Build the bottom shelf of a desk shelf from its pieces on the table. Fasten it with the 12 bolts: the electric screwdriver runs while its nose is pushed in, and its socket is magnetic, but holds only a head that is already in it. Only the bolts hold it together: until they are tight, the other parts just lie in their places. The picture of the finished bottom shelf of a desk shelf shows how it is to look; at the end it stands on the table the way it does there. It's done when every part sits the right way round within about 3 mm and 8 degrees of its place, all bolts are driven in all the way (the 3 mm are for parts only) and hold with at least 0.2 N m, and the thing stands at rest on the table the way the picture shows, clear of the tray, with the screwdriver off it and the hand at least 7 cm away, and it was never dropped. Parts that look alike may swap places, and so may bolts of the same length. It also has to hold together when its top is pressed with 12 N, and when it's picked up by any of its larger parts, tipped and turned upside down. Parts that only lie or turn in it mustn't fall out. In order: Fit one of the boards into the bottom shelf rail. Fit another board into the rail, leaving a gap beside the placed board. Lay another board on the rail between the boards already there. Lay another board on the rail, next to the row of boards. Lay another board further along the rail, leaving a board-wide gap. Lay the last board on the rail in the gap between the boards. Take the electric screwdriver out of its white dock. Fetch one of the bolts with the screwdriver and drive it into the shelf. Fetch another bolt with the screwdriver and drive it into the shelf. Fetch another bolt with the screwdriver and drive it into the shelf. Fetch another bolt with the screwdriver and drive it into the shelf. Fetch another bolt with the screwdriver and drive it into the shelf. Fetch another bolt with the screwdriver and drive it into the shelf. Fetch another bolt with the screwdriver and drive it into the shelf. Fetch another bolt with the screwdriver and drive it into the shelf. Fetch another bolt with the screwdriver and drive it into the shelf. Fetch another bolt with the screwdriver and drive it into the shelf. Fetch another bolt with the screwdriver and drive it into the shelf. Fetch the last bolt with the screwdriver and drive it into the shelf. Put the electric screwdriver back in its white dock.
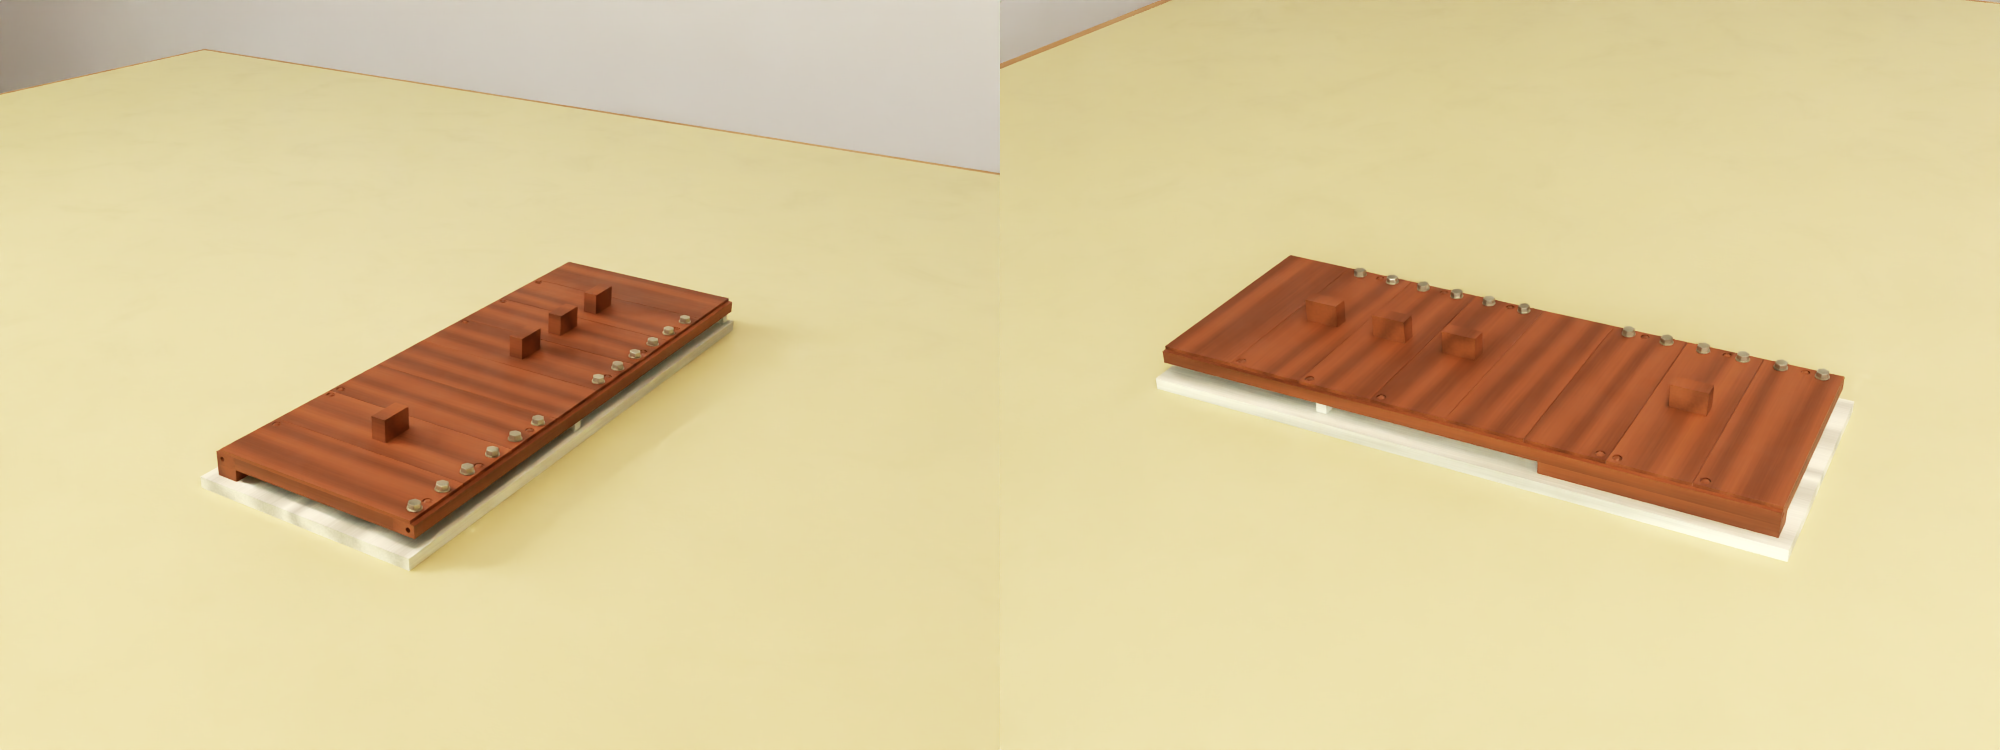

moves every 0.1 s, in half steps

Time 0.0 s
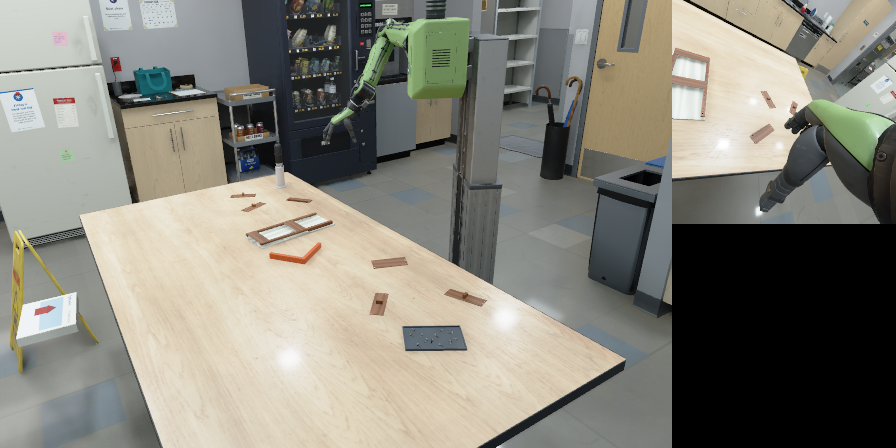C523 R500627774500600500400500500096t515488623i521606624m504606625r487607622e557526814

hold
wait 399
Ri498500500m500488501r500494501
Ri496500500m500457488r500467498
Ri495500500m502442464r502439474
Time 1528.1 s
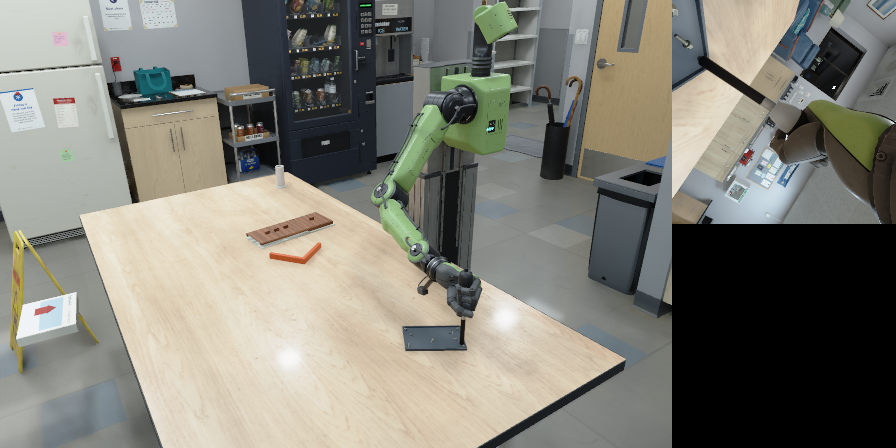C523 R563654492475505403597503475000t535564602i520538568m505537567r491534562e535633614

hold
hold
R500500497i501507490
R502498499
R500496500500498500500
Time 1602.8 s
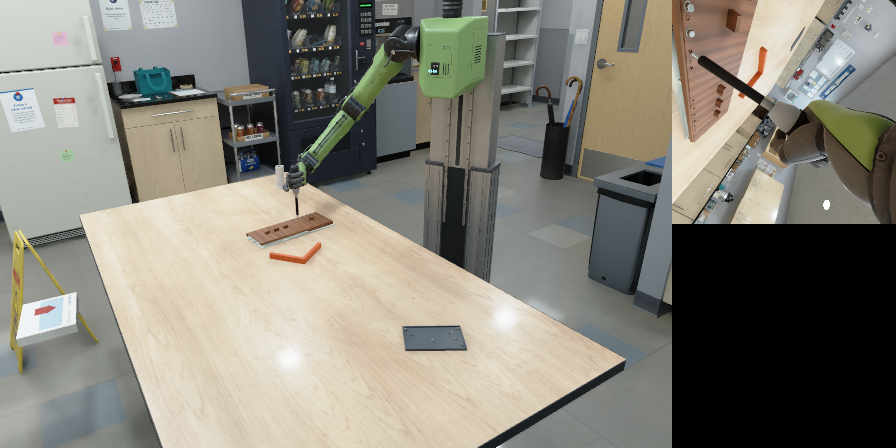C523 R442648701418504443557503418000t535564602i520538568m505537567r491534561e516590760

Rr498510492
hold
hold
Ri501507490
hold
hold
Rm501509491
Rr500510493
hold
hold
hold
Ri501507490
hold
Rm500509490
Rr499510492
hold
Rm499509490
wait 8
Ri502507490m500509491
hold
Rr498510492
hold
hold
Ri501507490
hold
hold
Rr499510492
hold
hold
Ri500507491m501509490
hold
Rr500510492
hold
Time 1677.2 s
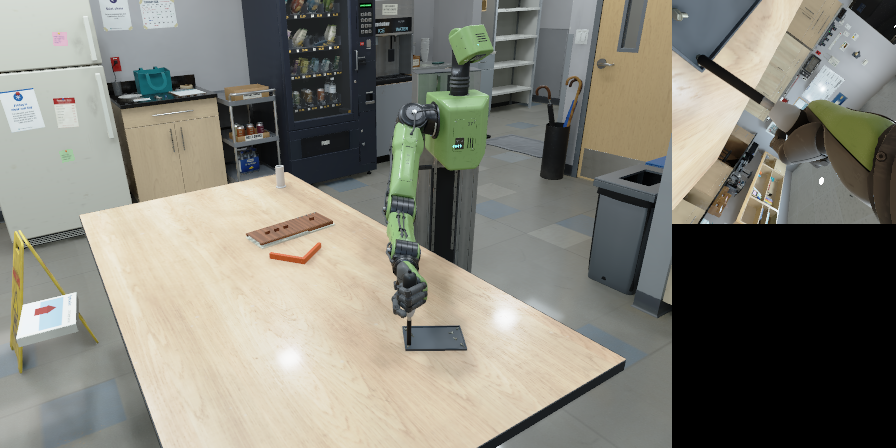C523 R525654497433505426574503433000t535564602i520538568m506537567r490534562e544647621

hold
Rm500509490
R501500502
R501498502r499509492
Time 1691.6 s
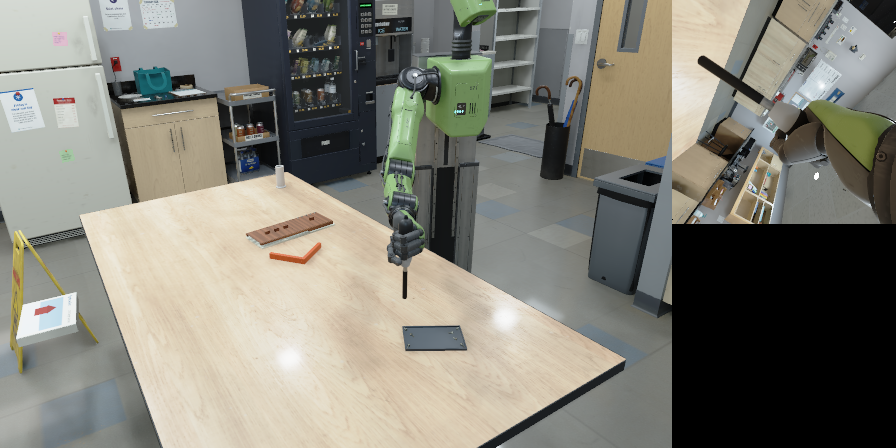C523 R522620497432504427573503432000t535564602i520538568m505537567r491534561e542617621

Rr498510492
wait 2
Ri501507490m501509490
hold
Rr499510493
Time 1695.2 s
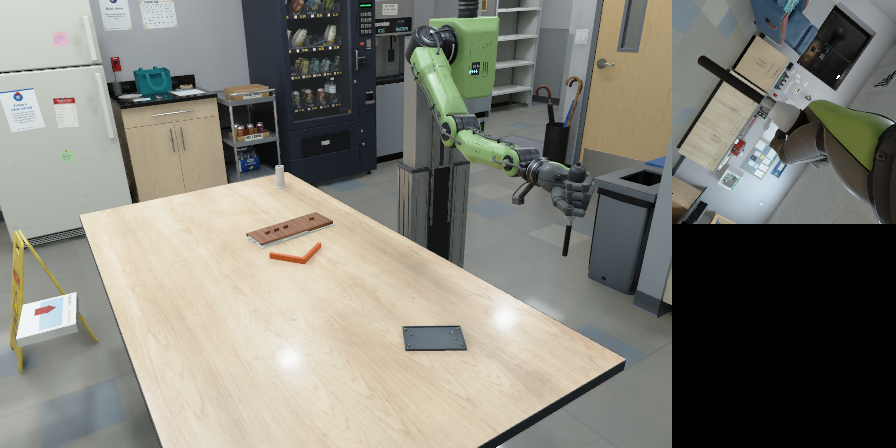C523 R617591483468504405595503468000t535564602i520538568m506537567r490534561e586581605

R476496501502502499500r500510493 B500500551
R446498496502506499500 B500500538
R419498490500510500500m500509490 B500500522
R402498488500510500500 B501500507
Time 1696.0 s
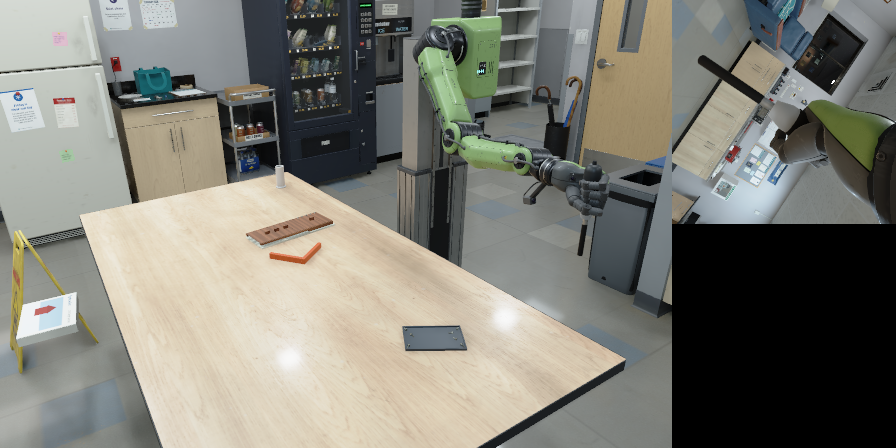C523 R619590479470504405595502470000t535564602i520538568m506537567r491534561e586586600

B536500500
R500500497i500507490 B543500500
R500500500502500499500 B549500500
R502500499r499509492 B554500500
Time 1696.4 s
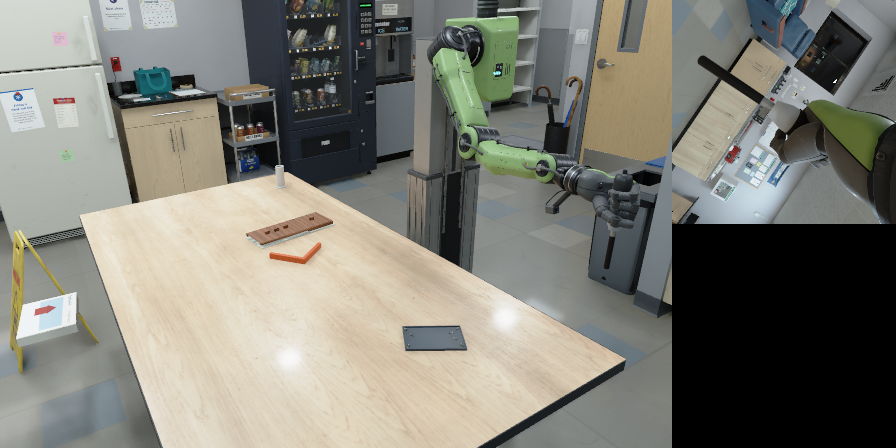C523 R627590464470504405595503470000t535564602i520538568m505537567r491534561e594586585

B560500500
B564500500
B568500500
Ri501507490m500509491 B570500500
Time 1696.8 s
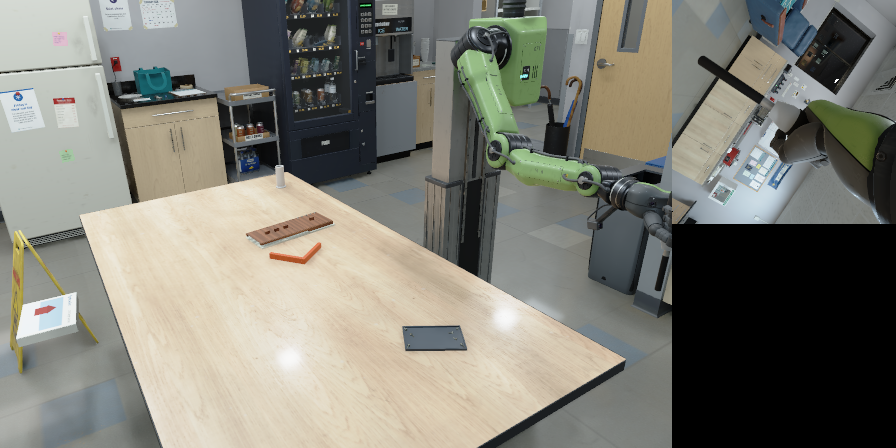C523 R641591441470504405595503470000t535564602i520538568m505537567r491534561e607586562

B573500500
B574500500
R501498502 B575500500
B574500500
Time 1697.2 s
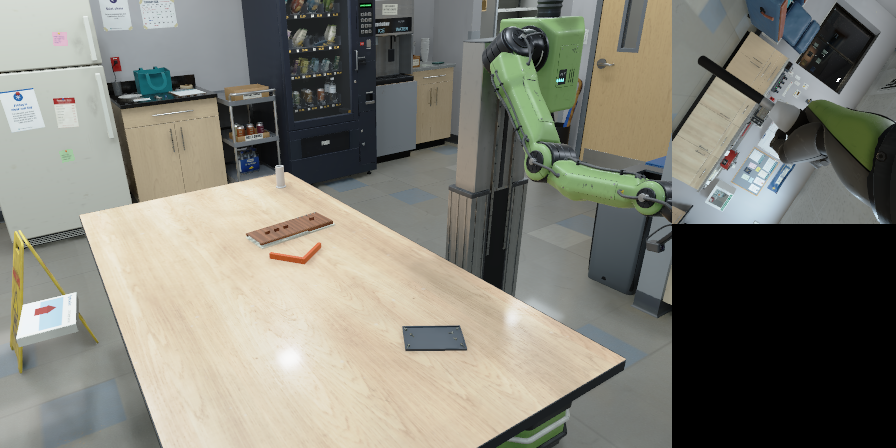C523 R654590417470504405595503470000t535564602i520538568m505537567r491534561e623586535

Rr499510493 B573500500
B571500500
Rm501509491 B568500500
B565500500
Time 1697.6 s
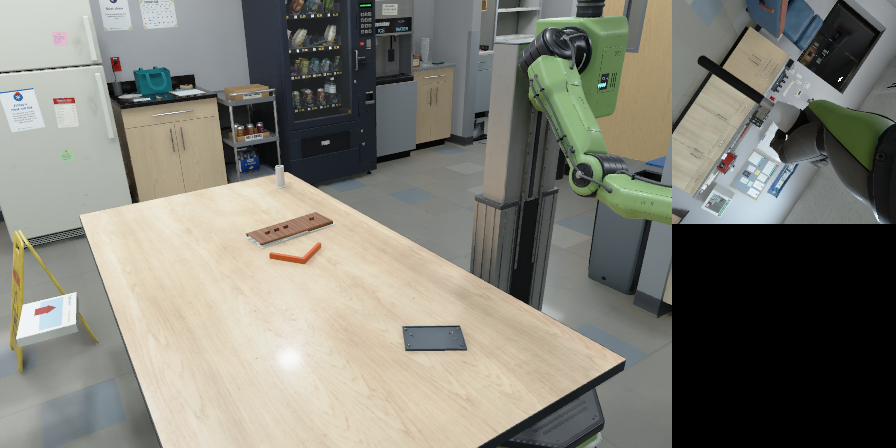C523 R670591391469504405595503470000t535564602i520538568m505537567r491534561e638586509

B560500500
Ri501506490 B555500500
B549500500
Rm500509490 B544500500
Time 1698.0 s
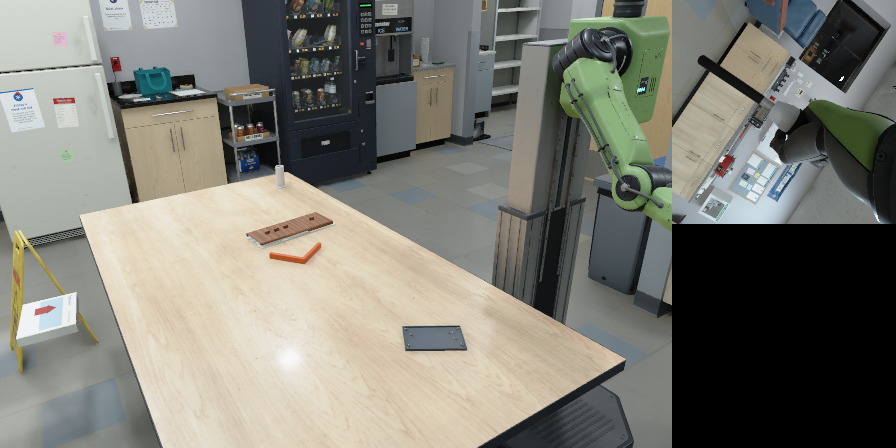C523 R683591367469504405595503470000t535564602i520538568m506537567r491534561e650586489

B537500500
B529500500
B522500500
Rm499509490 B514500500
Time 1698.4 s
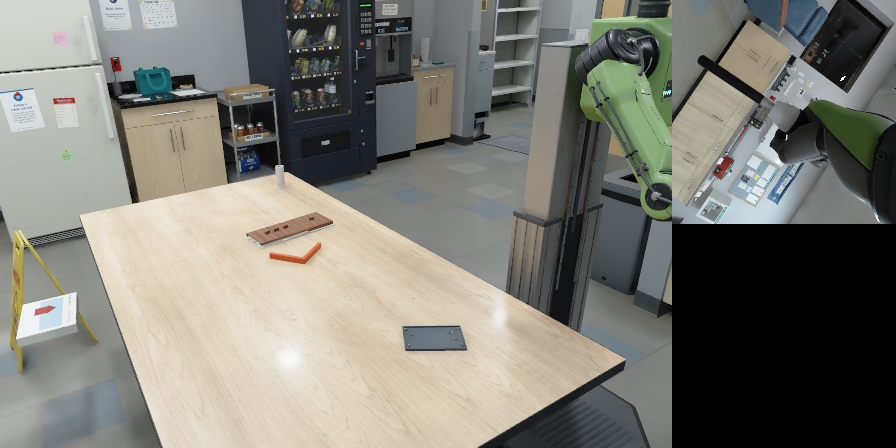C523 R690591356469504405595503470000t535564602i520538568m506537567r491534561e656586477

Rr499509492 B507500499
R491496505 B501500493
R470496503500504500500 B500500479
R432496500502508499500 B500500460
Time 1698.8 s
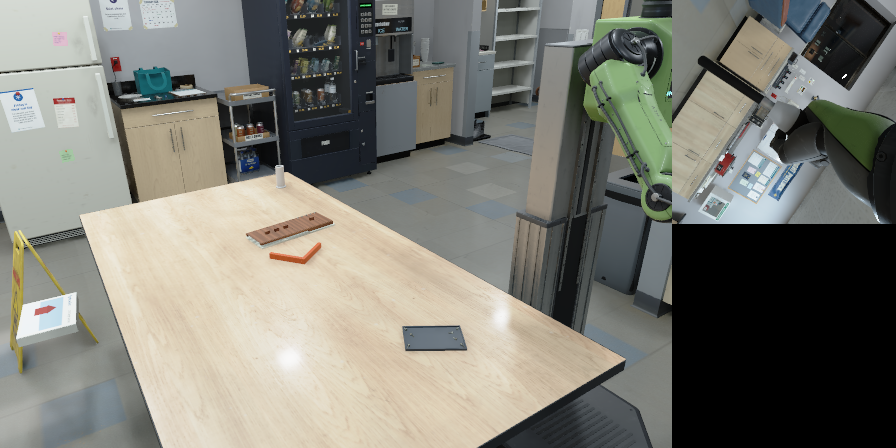C523 R683590354466504406594503466000t535564602i520538568m505537567r490534561e653586476

R400498499502510499500 B500500445
R393500502502510499500 B500500435
R413500512503508500500 B500500431
R447494513503506500500 B500500433
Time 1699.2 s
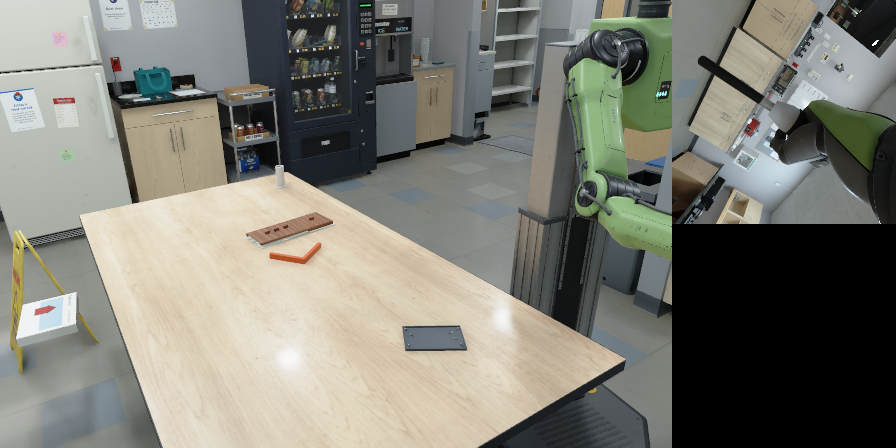C523 R623591359444505417583503444000t535564602i520538568m505537567r490534561e624588485

R488494507m500509491 B500500441
R525496493500498500500 B500500453
R559500482500494500500 B500500469
R586500471500490500500 B500500486
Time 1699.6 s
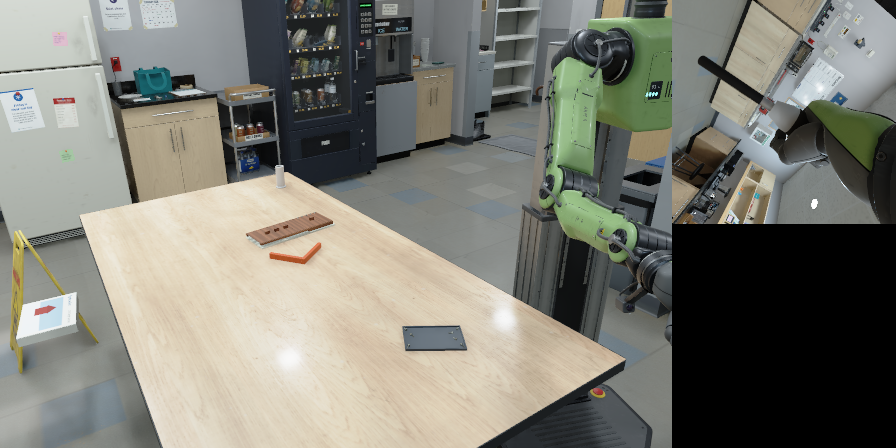C523 R595590368433505425575503434000t535564602i520538568m505537567r490534561e613588493

R603498466500488500500r499510493
R595496472500490500500
R565498485500492500500
R532498495
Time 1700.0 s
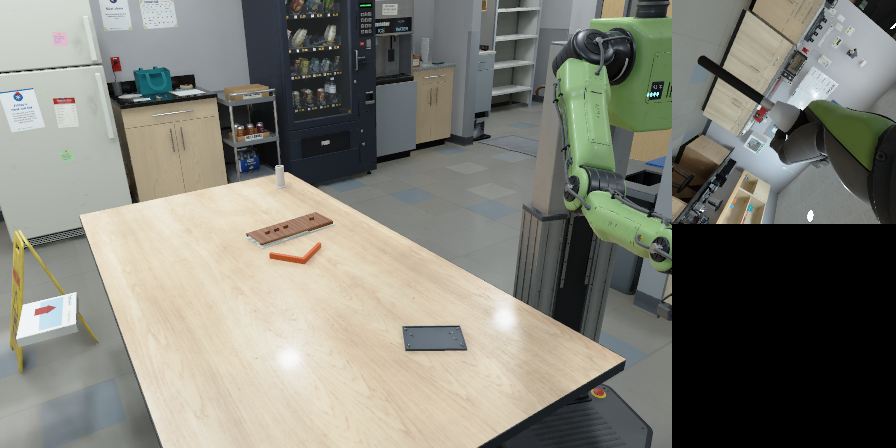C523 R613590363438504422579503438000t535564602i520538568m505537567r490534561e623586488

hold
Rm501509490
hold
R506498501502500499500
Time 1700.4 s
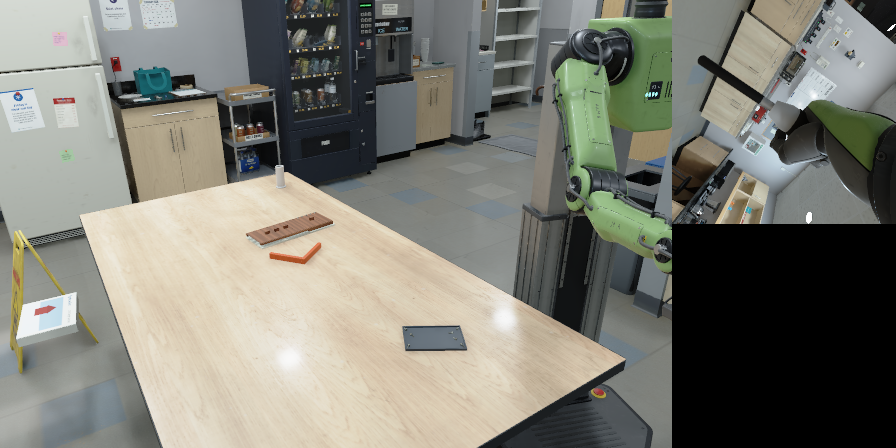C523 R614590362439504421579503439000t535564602i520538568m506537567r490534561e624586488

hold
R500498503
Rm500509491
hold
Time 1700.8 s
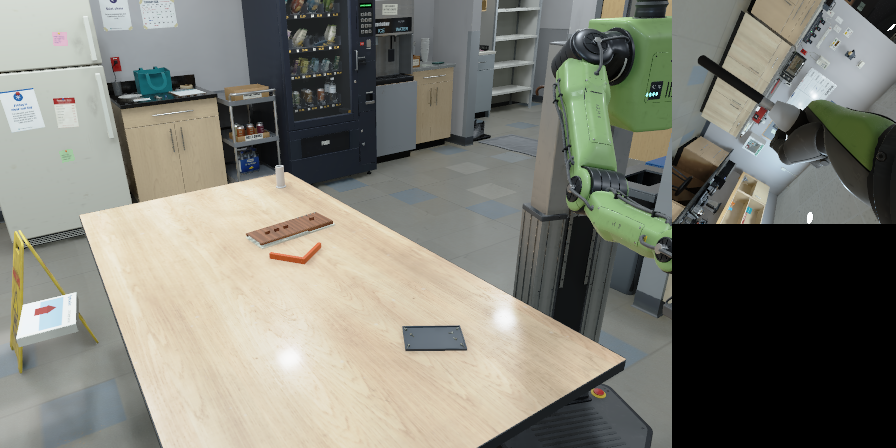C523 R614591363439504421579503439000t535564602i520538568m506537567r490534561e624586488

R503498500
hold
Rm499509490
hold
R500500503502500499500
R493512508504502492500
R485526517509504483500
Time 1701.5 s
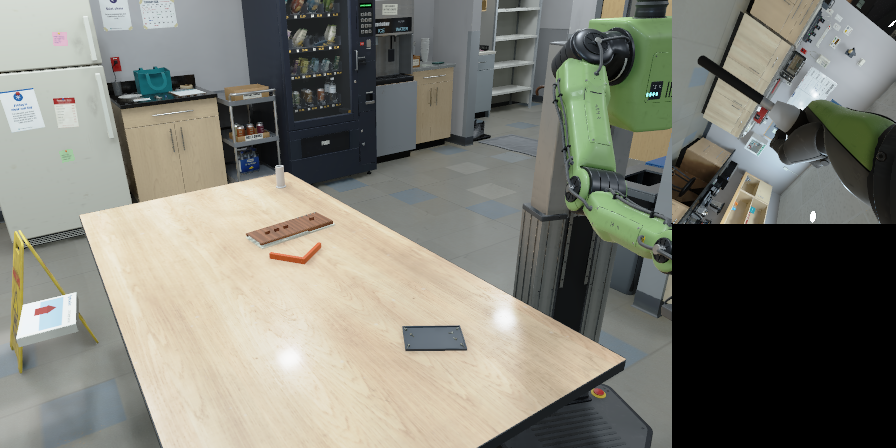C523 R613593363438508422578501438000t535564602i520538568m505537567r490534561e623586488

R476542528514508476500
R471550535518510471500
R467556539519512470500
R466554541518514468500
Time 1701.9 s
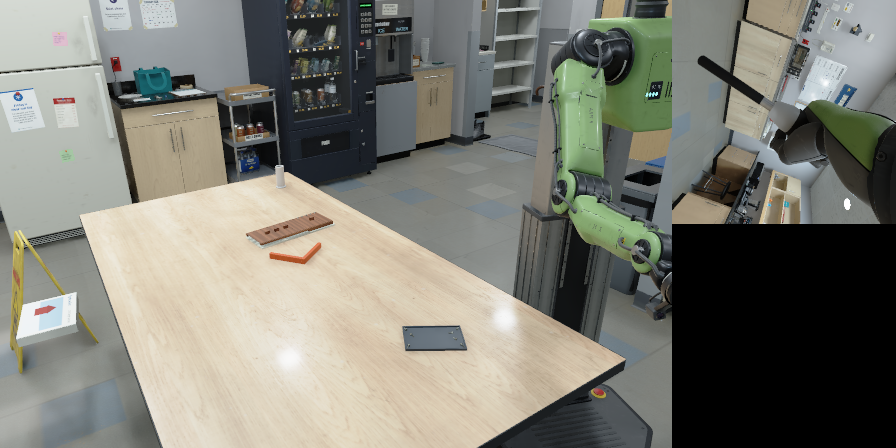C523 R607603370436527428574495433000t535564602i520538568m505537567r490534561e619590493

R468554543518516468500m500509491
R466552544518516471500
R467550546516518472500
R467548549516520472500
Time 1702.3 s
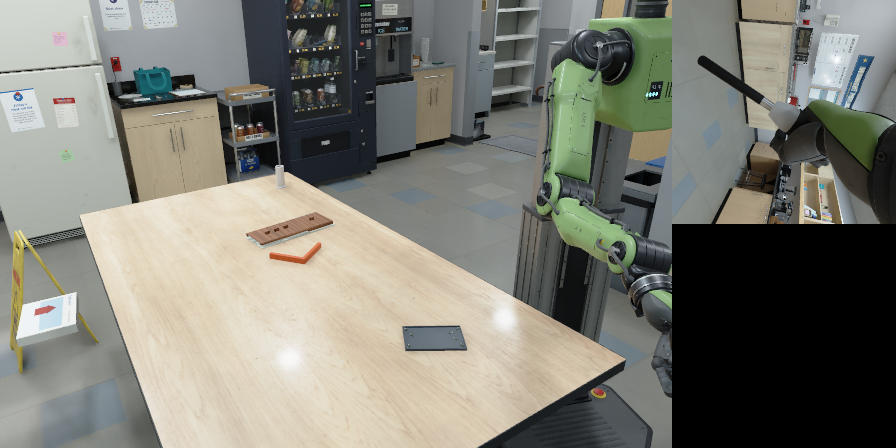C523 R599617381437551442562488422000t535564602i520538568m505537567r490534561e614594499

R466546551516522472500
R468546553518522474500
R468544553516524475500r499509492
R468542553516526475500m501509490
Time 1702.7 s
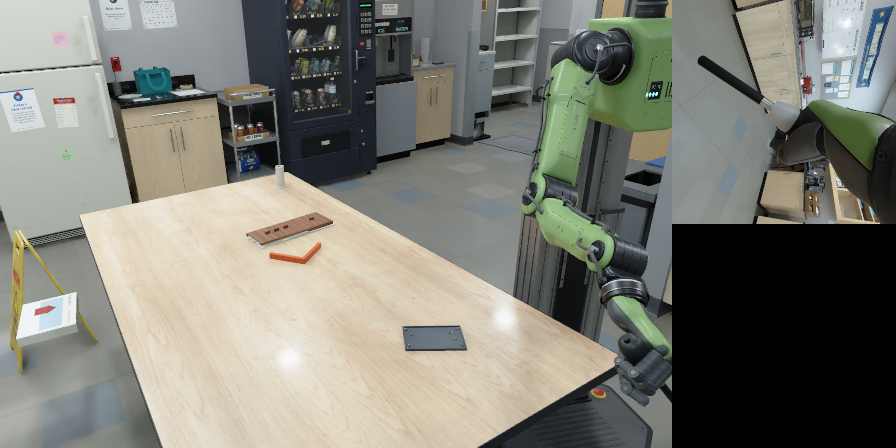C523 R591627392440568459545487412000t535564602i520538568m505537567r490534561e608596505

R467540556514526476500
R469538557513528477500
R469538557513528477500
R469536557512530480500i501507491
